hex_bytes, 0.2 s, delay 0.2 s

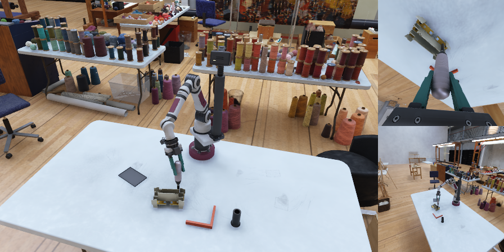R -52 971 1064, 22 92 -32, 81 0 58, 36. Camera 1174, 0 55 84, 100 0 0

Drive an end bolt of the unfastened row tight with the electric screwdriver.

8197E87EE800800800FF9
